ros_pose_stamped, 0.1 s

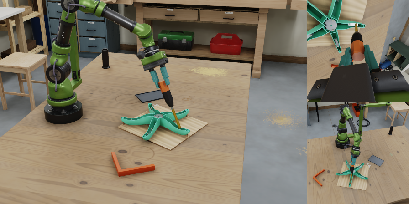R 464 -6 208, 42 -29 -86, 90 4 43, 31. Camera 788 -1380 809, -23 87 -44, 97 25 -1
pose: {position: {x: 0.4636, y: -0.0057, z: 0.2077}, orientation: {x: 0.691, y: 0.672, z: 0.049, w: 0.261}}
gripper: {position: 0.0314}

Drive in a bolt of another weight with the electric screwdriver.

pose: {position: {x: 0.4637, y: -0.0055, z: 0.2086}, orientation: {x: 0.691, y: 0.672, z: 0.050, w: 0.262}}
gripper: {position: 0.0212}
